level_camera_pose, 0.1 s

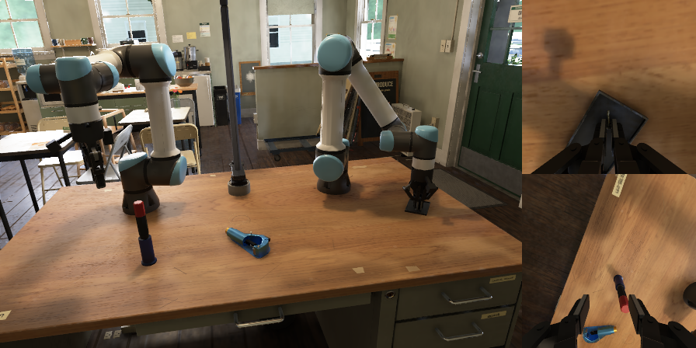R -441 329 866, 0 100 0, -53 0 85, 54. L 577 631 1232, 1 100 0, -100 1 -1, 6. Camera 659, -2 37 93, 100 4 0
R390582466500600500447500585054 L644658558501600500400501499006

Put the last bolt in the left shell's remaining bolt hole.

L644656558501600500400501499000
